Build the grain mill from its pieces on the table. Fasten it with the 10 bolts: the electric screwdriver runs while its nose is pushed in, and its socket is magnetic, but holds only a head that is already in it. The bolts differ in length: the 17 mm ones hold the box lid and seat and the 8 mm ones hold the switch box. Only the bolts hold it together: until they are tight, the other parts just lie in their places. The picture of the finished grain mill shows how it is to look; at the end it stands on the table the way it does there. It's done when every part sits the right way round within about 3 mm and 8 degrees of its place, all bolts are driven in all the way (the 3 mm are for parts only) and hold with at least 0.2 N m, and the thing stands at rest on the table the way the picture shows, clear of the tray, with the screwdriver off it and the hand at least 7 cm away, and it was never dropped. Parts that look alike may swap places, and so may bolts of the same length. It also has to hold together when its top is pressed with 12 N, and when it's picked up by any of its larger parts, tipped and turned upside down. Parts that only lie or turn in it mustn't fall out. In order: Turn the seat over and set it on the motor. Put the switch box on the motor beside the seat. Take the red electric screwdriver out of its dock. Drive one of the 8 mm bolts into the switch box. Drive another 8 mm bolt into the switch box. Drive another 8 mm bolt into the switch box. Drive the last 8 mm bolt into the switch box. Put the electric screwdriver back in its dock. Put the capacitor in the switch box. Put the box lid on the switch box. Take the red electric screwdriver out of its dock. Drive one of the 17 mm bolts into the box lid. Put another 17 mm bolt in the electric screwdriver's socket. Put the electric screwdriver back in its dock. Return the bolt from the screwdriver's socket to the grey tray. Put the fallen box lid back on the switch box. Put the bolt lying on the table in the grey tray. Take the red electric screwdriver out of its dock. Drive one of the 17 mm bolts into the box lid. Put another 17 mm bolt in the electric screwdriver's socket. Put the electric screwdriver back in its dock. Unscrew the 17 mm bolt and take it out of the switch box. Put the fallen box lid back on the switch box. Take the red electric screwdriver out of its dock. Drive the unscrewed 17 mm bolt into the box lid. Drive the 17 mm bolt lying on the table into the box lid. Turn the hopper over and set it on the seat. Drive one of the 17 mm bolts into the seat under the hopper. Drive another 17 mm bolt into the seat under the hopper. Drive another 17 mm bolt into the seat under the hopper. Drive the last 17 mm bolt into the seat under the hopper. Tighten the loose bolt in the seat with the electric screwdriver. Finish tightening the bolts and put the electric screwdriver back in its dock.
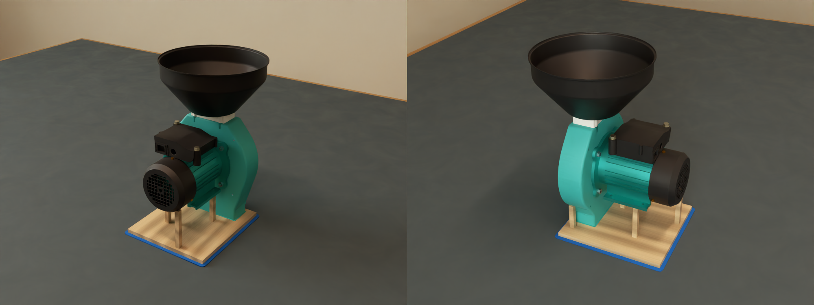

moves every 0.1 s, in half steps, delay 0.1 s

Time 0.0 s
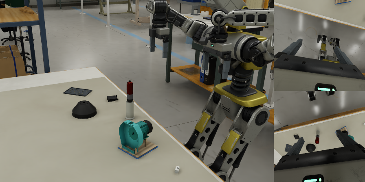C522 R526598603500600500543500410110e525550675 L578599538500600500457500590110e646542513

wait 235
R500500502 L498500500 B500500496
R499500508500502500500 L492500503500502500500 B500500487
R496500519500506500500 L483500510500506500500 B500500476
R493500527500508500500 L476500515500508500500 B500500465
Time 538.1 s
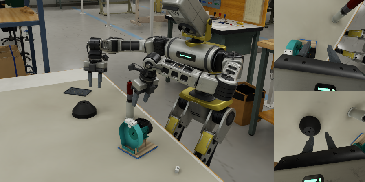C522 R445646618496599486595500469031e465610693 L503639559478593529576498565055e580605517

R448530573508500497494 L484490582509508507500
R446528573506500499500 L486492584507508507500
R446530573506500499494 L484494582507510507500
R448526573506500499500 L482490583507510507500
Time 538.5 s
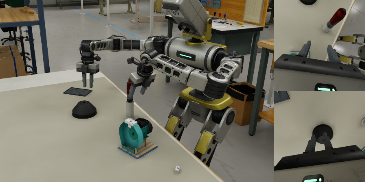C522 R433653634497600491595500470019e469609702 L499637577475590536581499559055e573605521

R448526573506500497494 L483492579507508505500
R448530575 L486492568507506505500
R448530575504502500500 L488494554507504505504
R448528573506502499500 L492494537504504504500
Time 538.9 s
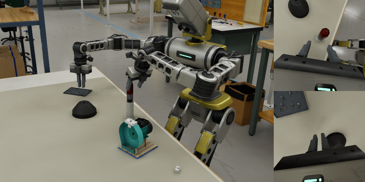C522 R421659651499600494595499469013e471609706 L496635593473587541583500555055e565606526

R448528573506500499496 L496496521
R448528573506500499500
R452526568506500499500
R457524559506500499500
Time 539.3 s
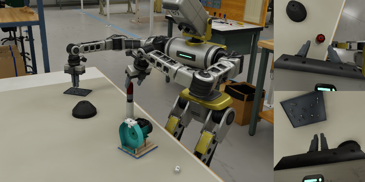C522 R410665667501600498595499469009e471610706 L496635595473587542584500554059e563606527

R465520548
R478512533
R488506520502500502500
hold
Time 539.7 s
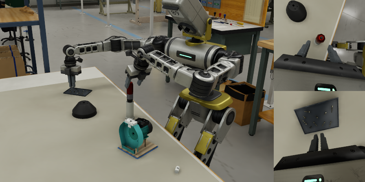C522 R405668675501600500595499469009e470611704 L496635595473587542584500554059e564606527

R498500500502500500500
hold
R500500500
hold
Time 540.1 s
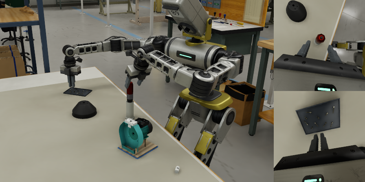C522 R405668675501600501595499469009e470611704 L496635595473587542584500554059e564606527

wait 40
L498504502500506502500
L496506504500512502500
L493514509500522500500
L489522511500532500500
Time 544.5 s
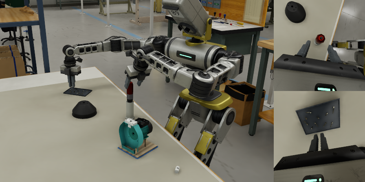C522 R405668675501600501595499469009e470611704 L495636596475586543586500550059e563606527

L488530516500534500500
L488536520500530500500
L490538521500520500500
L493540523500510500500
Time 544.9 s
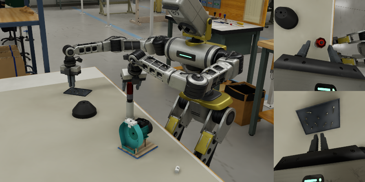C522 R405668675501600501595500469009e470611704 L493643600487586548596500526059e557612534

L496536519
L498528514
L497518508
L499510506
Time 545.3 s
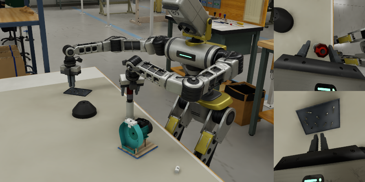C522 R405668675501600501595500469009e470611704 L492650604488586549597500524059e556615536

hold
L500502500500500500460
L500502500500500500460
L500500500500500500460
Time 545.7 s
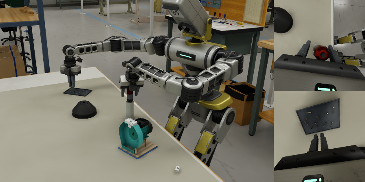C522 R405668675501600501595499469009e470611704 L492651604488586549597500524031e556616536

L500500500500500500490
L500500500500500500490
L500498500500500500490
L500494500
L500484500e498484498
L500470500
L500458500
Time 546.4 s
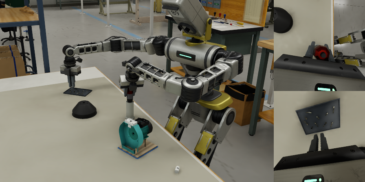C522 R405668675501600501595499469009e470611704 L492649604488587549597500524030e555613536

L500446500
L500436500
L498428498
L500430500
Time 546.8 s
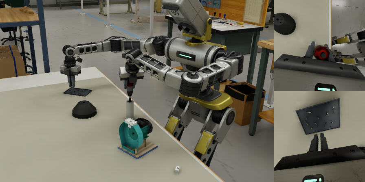C522 R405668675501600501595499469009e470611704 L491637604488587549597500524030e554606536

L500440500
L500456500
L500470500
L500484500
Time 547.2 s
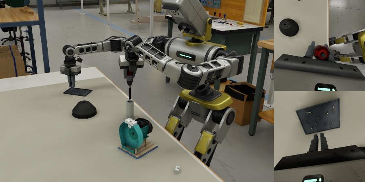C522 R405668675501600501595499469009e470611704 L491625604488587549597500524030e553601537

hold
hold
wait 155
R500500500500502500500
R500500500500508500500
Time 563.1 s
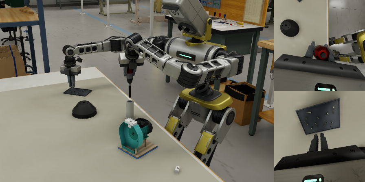C522 R405668675501600501595499469009e470611704 L491624604488587549597500524030e553601537

R500500502500514500500
R503500506500526500500
R503502508500538500500
R503502510500548500500e503492508
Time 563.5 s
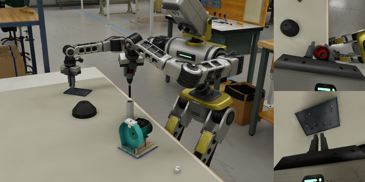C522 R405668676501600501589500454009e470611704 L491624604488587549597500524030e553601537

R503500512500554500500 Le502492498
R503500512500558500500
R503504512500558500500
R503504512500558500500
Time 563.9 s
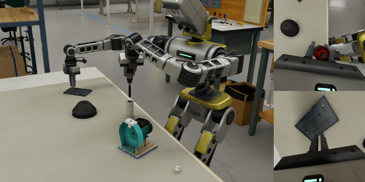C522 R406669678501600501562500422009e471609706 L491624604488587549597500524030e553600537

R503500512500558500500
R503502512500556500500
R503504512500556500500
R505502511500558502500
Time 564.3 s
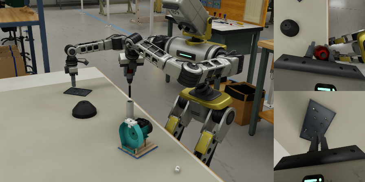C522 R406670681501600500523500403009e472609708 L491624604488587549597500524030e553600537

R505500511500558502500
R503502512500558500500
R503502512500558500500
R503502512500558500500
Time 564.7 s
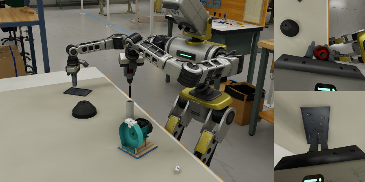C522 R407670683500600500484500401009e474609710 L491624604488587549597500524030e553600537

R503502512500556500500
R503504512500556500500
R505502511500558500500
R505502511500558500500
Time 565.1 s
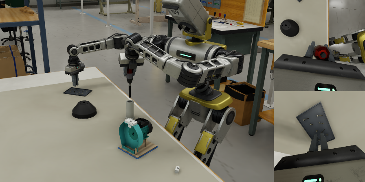C522 R408671686500600500438501421009e475608712 L491624604488587549597500524030e553600537

R503502512500556500500
R503502512500550500500
R503500510500544500500
R503500506500532500500
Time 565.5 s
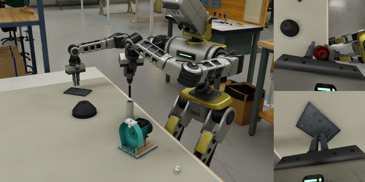C522 R409671688500600501414501449009e476607713 L491624604488587549597500524030e553600537

R500500504500518500500
R500500502500508500500
hold
hold
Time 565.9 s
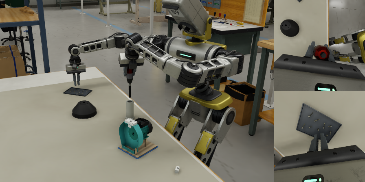C522 R409671689500600500407501464009e476607713 L491624604488587549597500524030e553600537

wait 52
R500502500
R500508500
R502514502
R502522502500502500500
R500528500
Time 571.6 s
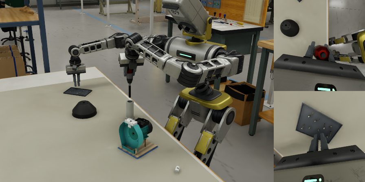C522 R409673689500600501407501464009e476608713 L491624604488587549597500524030e553600537

R500528500
R502522500
R502516500
R500512500
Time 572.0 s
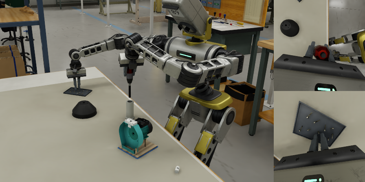C522 R410679689500600500406501465009e476609712 L491624604488587549597500524030e553600537

R500508500
R500506500
hold
hold
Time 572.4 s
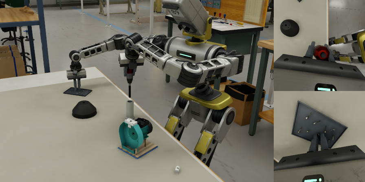C522 R409680689500600500406500465009e476609712 L491624604488587549597500524030e553600537

R500502502500500500500
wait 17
R500500500500500500497
hold
hold
R500500502500500500497
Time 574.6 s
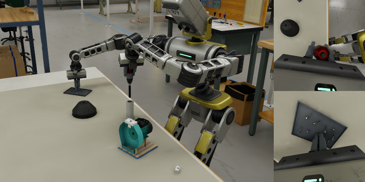C522 R409680689500600500406500465002e476609712 L491624604488587549597500524030e553600537

R500498502
R500492502
R500480500500500500509
R498470498
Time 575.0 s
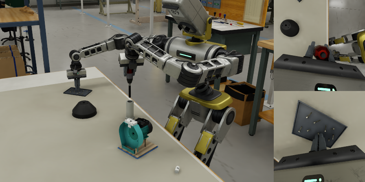C522 R409678690500600500406500465002e476609713 L491624604488587549597500524030e553600537

R498470498
R500476500500500500509
R500484500
hold
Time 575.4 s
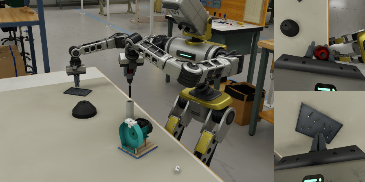C522 R409673689500600500406500465002e476607713 L491624604488587549597500524030e553600537

hold
hold
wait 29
R504500496 L500498498498498500500
R507498487498500498500 L497494492498492498500
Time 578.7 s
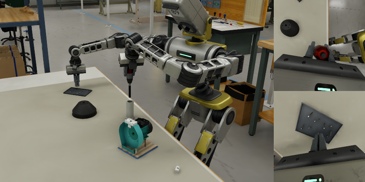C522 R409673689500600500406500465002e476607713 L491624604488587549597500524030e553600537

R513494474494500497500 L494490481496484496500
R523488453489498493500 L488482467493470493500
R531484436487496491500 L485476457491458491500
R537480421482496488500 L482472448489450491500
